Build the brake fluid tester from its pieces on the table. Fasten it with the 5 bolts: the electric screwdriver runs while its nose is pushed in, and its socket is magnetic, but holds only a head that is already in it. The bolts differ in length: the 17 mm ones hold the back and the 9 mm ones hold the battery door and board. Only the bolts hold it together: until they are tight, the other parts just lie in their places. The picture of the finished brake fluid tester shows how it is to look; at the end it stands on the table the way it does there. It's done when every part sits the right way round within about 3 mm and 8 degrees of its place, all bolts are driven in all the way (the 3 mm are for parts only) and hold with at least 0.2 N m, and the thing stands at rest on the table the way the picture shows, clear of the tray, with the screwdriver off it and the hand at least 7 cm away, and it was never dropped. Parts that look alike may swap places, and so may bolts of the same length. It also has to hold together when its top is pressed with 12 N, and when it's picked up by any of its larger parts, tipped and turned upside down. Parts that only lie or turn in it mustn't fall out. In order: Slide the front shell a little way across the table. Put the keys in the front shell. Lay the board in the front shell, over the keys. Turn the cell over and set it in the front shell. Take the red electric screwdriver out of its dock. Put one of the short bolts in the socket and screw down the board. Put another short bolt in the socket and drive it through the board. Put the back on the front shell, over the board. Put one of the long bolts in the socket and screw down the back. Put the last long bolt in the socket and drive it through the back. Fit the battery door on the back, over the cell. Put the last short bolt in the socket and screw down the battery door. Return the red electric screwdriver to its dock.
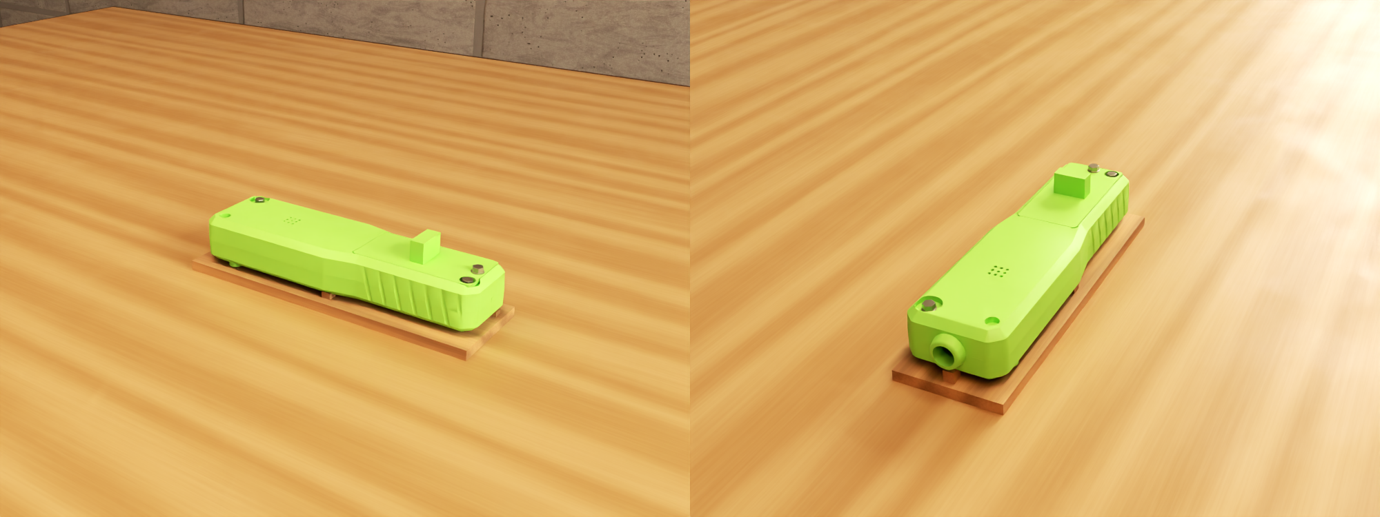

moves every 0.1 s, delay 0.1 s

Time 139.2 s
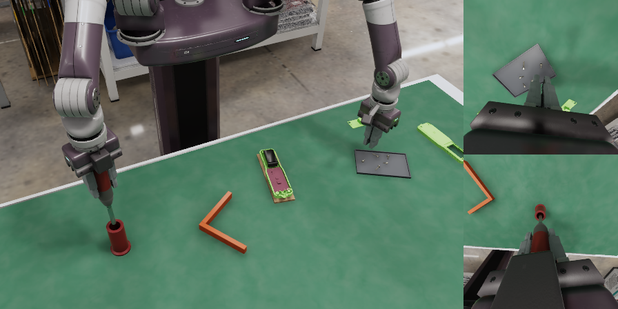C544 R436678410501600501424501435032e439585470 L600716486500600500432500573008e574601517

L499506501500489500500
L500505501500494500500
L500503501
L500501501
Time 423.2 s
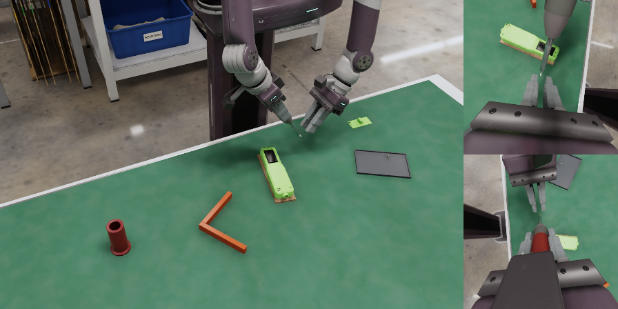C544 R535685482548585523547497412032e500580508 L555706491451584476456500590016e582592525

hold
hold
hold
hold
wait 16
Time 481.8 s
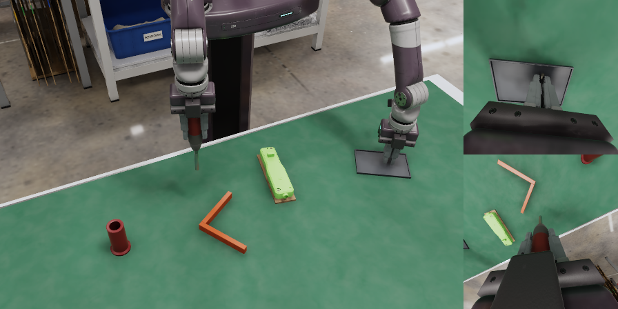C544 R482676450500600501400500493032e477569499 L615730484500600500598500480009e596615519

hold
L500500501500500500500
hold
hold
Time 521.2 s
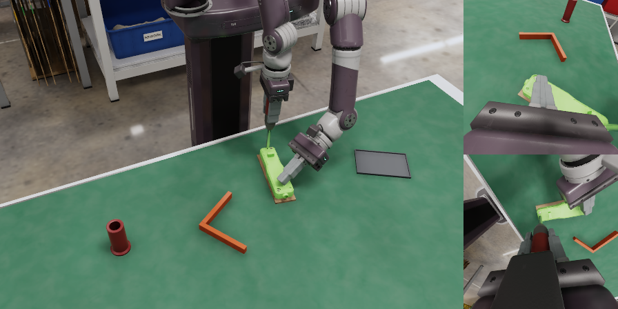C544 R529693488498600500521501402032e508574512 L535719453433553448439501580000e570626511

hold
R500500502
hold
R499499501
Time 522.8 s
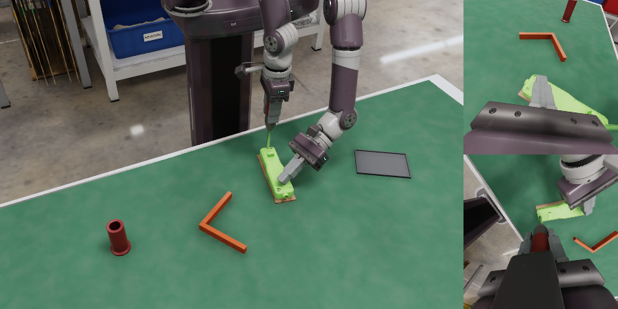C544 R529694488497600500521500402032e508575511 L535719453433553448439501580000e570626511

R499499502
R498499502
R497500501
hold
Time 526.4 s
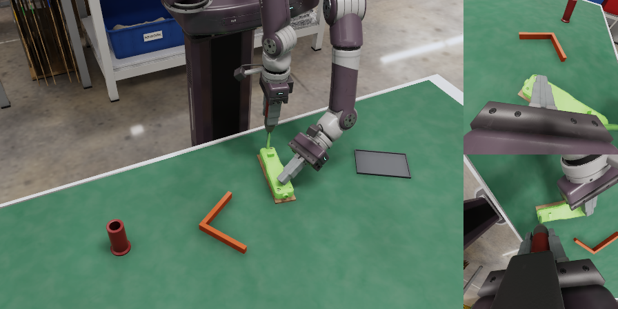C544 R529695488498600500521500402032e511574508 L535719453433553448439501580000e570626512

R499503500
hold
R499503501
hold
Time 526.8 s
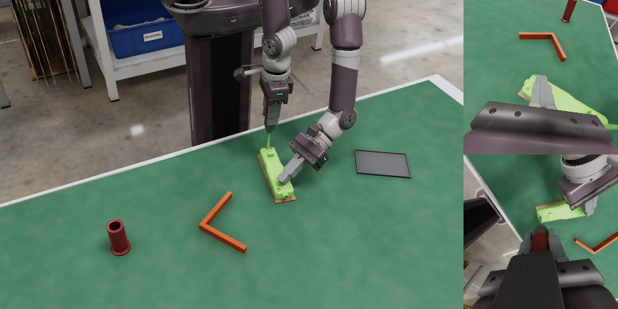C544 R529696488498600500521501402032e511574508 L535719453433553448439501580000e570626512

hold
hold
hold
hold
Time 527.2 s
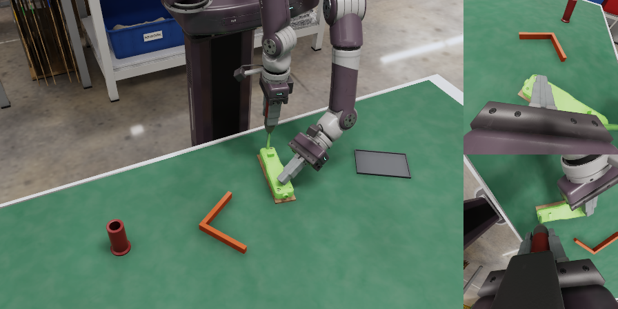C544 R529696488498600500522500402032e511574508 L535719453433553448439501580000e570626512

hold
hold
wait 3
R499501501
R500499501
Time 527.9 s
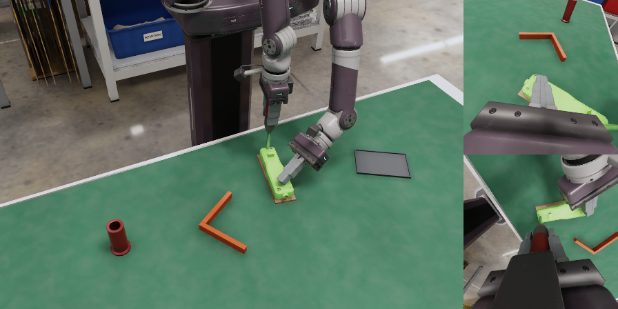C544 R529696488498600500521500402032e511574508 L535719453433553448439501580000e570626512

R500497501
R500494501
R500489501
R500481501
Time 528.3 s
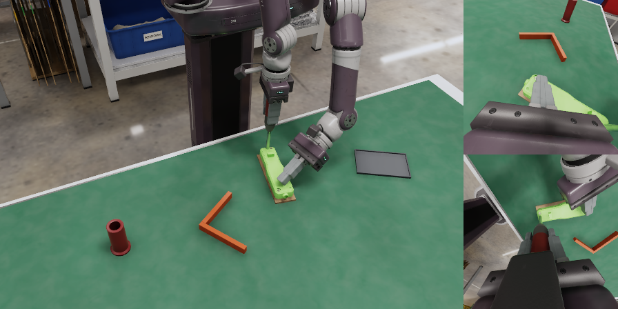C544 R529694488498600500521500402032e511573509 L535719453433553448439501580000e570626512

R500480501 L499504503
R500484500 L499502503
R500490500 L500499503
R500495500 L500495502501500499540
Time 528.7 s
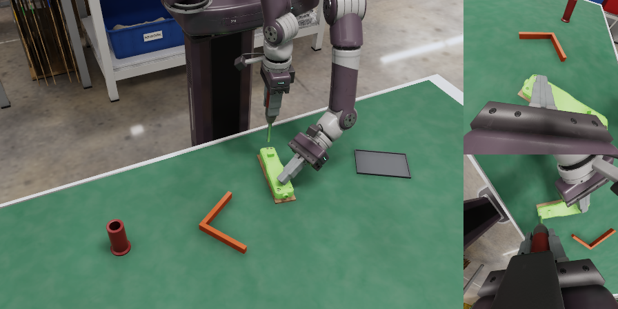C544 R529687488498600500521500402032e508568511 L535719454433553448439500580000e570626512

L500489502500500499540
L499484502500500500540
L499483502500500500520
L499485501
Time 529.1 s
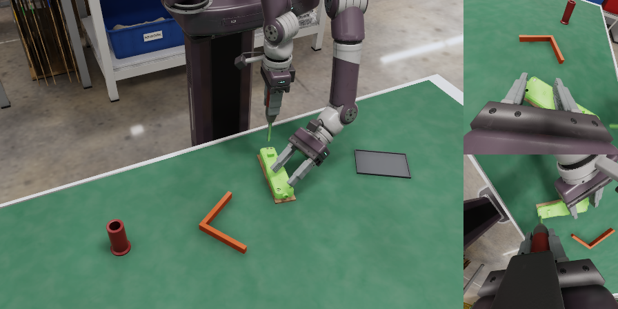C544 R529687488498600500521501402032e508567512 L535715454433554448439500579061e570621511

L500491501
hold
hold
hold
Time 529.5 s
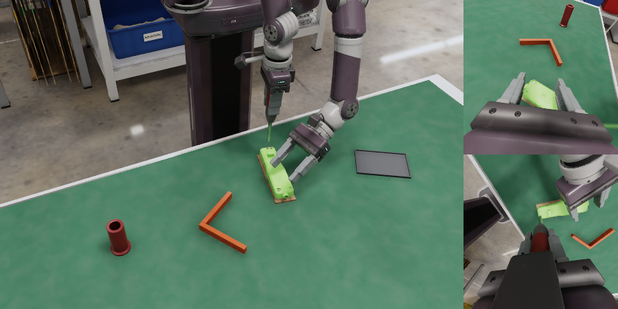C544 R529687488498600500521501402032e508568512 L535712454433554449439501579060e570617511

hold
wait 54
B500495500
B500483500
B500468500
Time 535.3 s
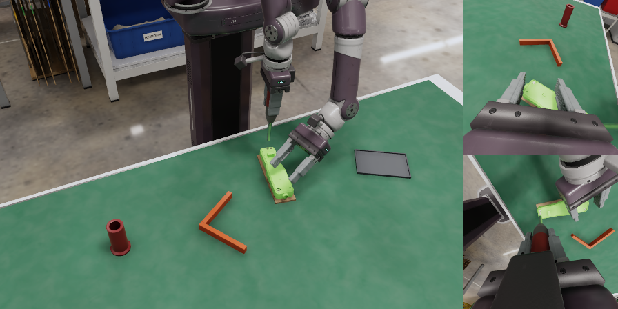C544 R529687488497600500521500402032e507568511 L535712454433554449439500579060e569617511

L495499499 B500456501
B500451501
B500456500
B500470500
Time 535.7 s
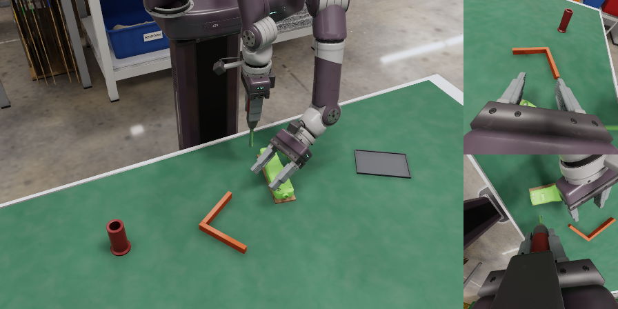C544 R513687481498600500521501402032e492568504 L519712447433554449439501579060e554617504

hold
hold
hold
hold
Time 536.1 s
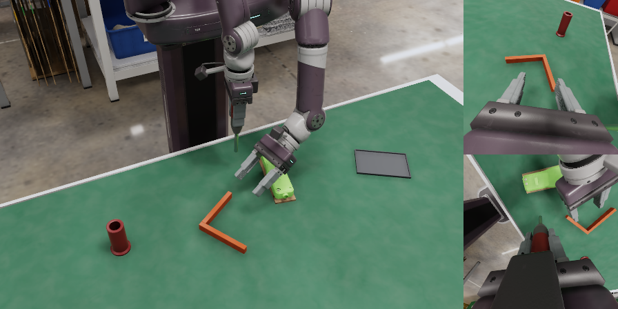C544 R507687477498600500521501402032e486568501 L513712443433554449439501579060e548617501

hold
hold
hold
hold
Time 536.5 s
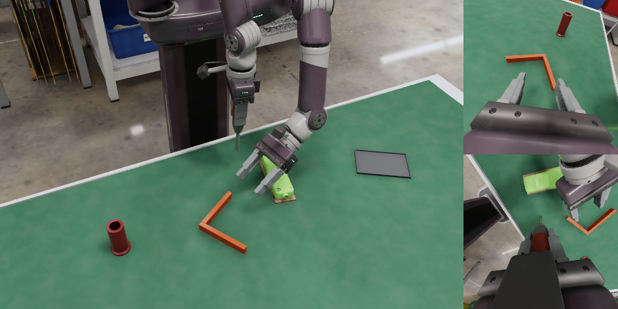C544 R507687477498600500521501402032e486568501 L513712443433554449439501579060e548617501

hold
hold
hold
hold
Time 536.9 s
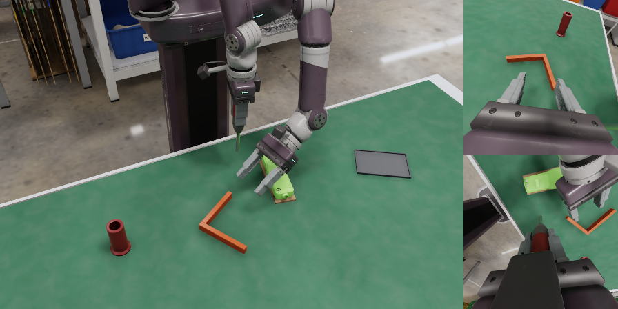C544 R507687478498600500521501402032e486568501 L513712443433554448439501579060e548617501

hold
hold
hold
R499497497 L503499505500502498500
R498496492500499500500 L506499509500505496510
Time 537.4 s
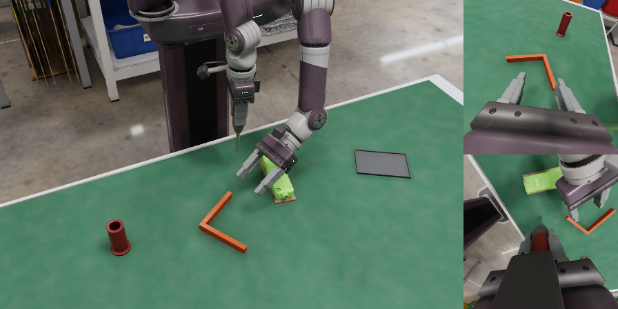C544 R507687478498600500521501402032e486568501 L513712443433554448439501579060e548617501

R496496485500497500500 L511499515500508493500
R493496477500496500500 L516500521501512490500
R490495468499495500500 L523499527501516487500
R486495463499494500500 L528499532501519484500
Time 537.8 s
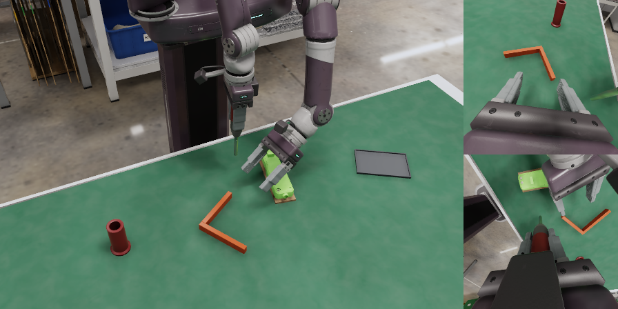C544 R505686471498600501525501403032e484568498 L518712449434560456449506586070e551613501

R482495460499494500500 L531498534501520483500
R479494460499494500500 L533496534500520483500
R477494461499493500500 L536495534500520483500
R475494461499493500500 L539495534500521483500
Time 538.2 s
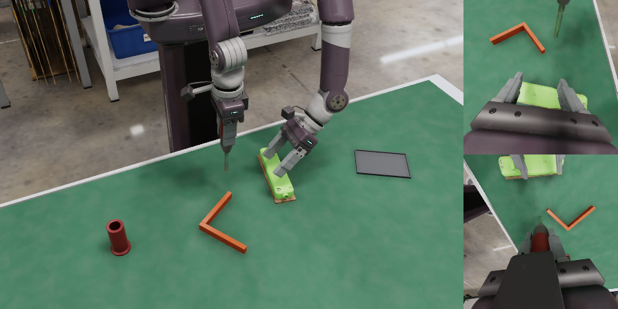C544 R498685455499600500533501406032e479570489 L530711462440575473476515596070e558604504

R473494462499494501500 L540494535500521484500
R470493463499494501500 L541493535500521484500
R467494465499493500500 L541491533500521484500
R464494467499493500500 L541489532499522484500
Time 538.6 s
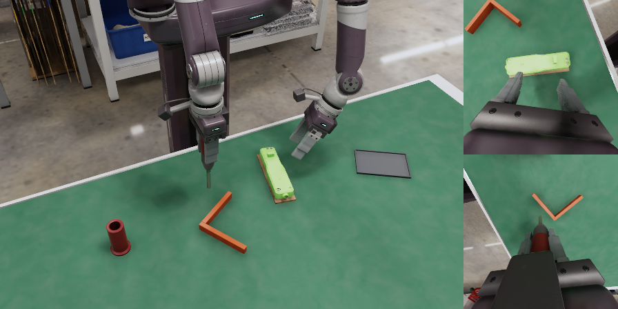C544 R487683438499600500542501409032e472572481 L547709476453588488509518598070e565594508

R463495471499494500500 L541487531499522484500
R462495474499494501500 L542487530499522485500
R460495477499494501500 L542487528499522485500
R459495479499494501500 L542487527499522485500
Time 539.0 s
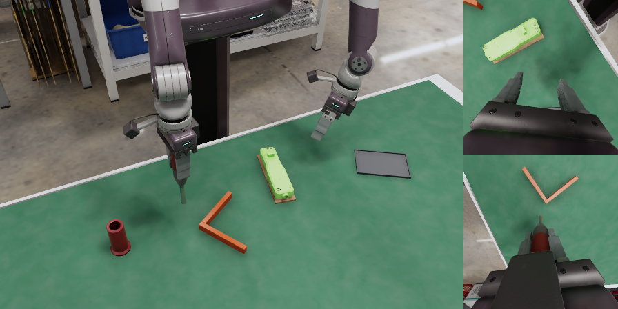C544 R472681425499600500551500414032e463575475 L565704488471596497542515590070e570585514

R458495480500495500500 L539486524499522486500
R457495481500495500500 L536485522499521487500
R457495483499494501500 L531486518499518489500
R457495485499494501500 L525489514499515491500
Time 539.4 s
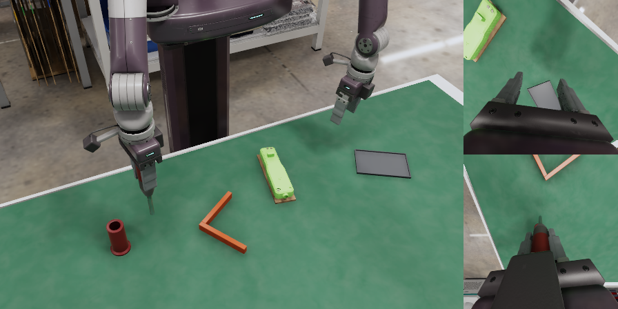C544 R455680417500600500558500418032e453578471 L581699498490599500569507572070e573577520

R463495488499495501500 L517492510499511493500
R471496491499496500500 L510495507500507496500
R480497495 L505497504
R487497498 L502499502500501499500
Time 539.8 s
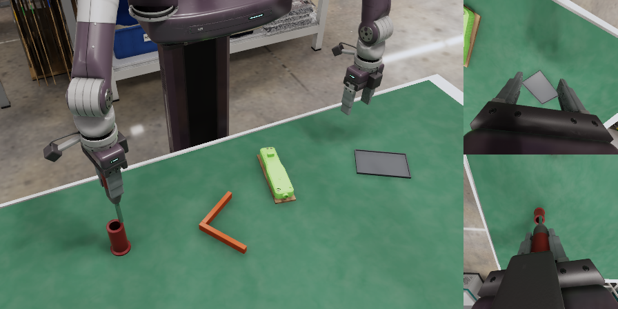C544 R439679411500600499564500423032e445581469 L589695502499600499581501559070e575573524

R493497500500499501500
R498497501
L500499502
hold
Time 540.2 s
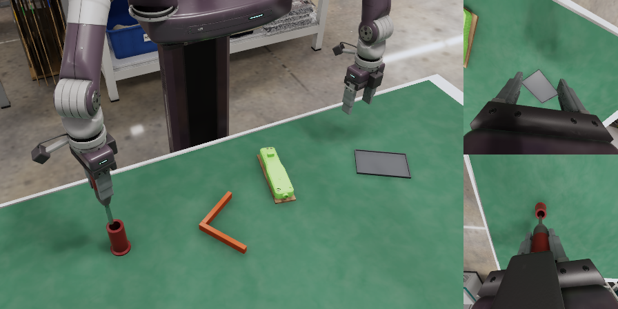C544 R435679410499600499565500424032e443582468 L589695502500600499581500558070e574573524

hold
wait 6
R501500502
R502503502
R503507501
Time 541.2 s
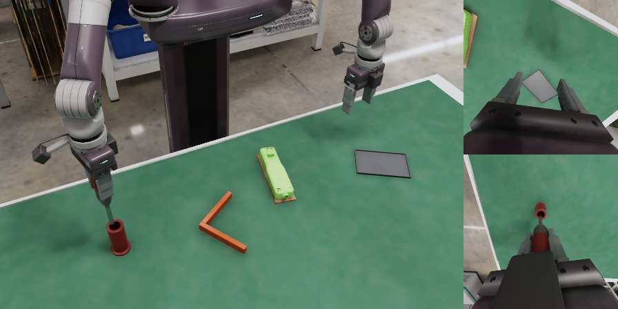C544 R436680410499600499565500424032e443582468 L589695502500600500581500558070e574573524

R503511501
R502516502
R500519502
R500521502
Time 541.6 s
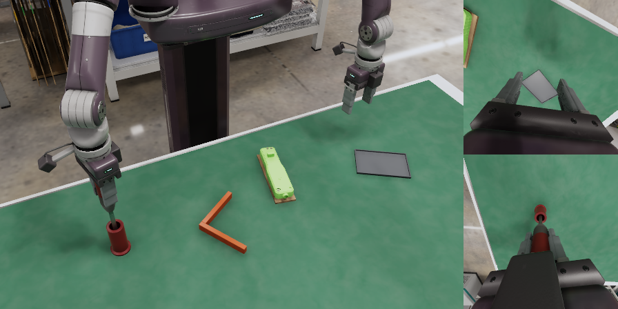C544 R437686410499600499565500424032e443586467 L589695502500600500581500558070e574573524

R501523501
R501522501
R500519501499500500500
R500515502
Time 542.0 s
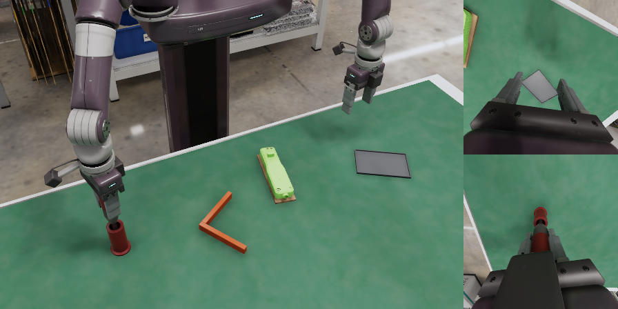C544 R437696410499600499565500424032e443593464 L589695502500600500581500558070e574573524

R500510501
R500507501
R500505502
R500503501
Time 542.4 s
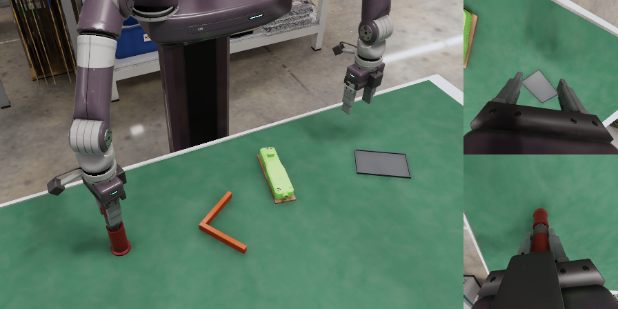C544 R436701410499600499565500424032e443597463 L589695502500600500581500558070e574573524

R500502501
hold
hold
hold
hold
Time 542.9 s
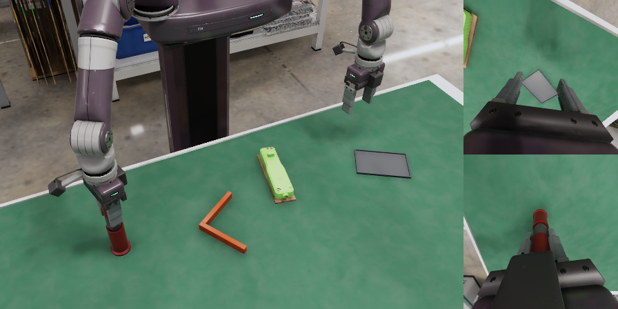C544 R437702410499600499565499424032e443598463 L589695503500600499581500558070e574573524

R500501501500500500514
R500502501500500500504
hold
R500501502
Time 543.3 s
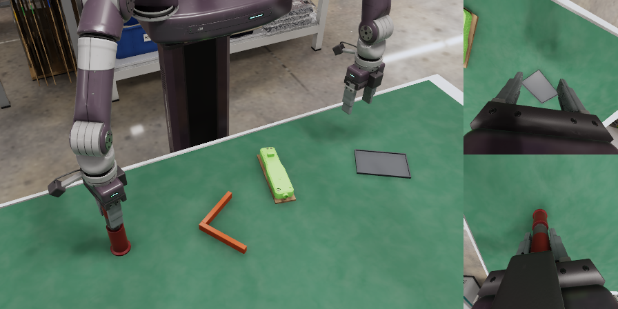C544 R437702410499600499565499424036e443599463 L589695502500600500581500558070e574573524

R500501502500500500522
hold
hold
hold
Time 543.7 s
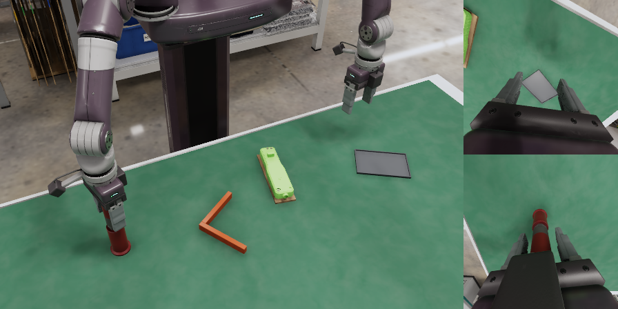C544 R437702410499600499565499424058e443599463 L589695502500600500581500558070e574573524

hold
R500498502
R500494502
R500485501
R500476501
R500470501
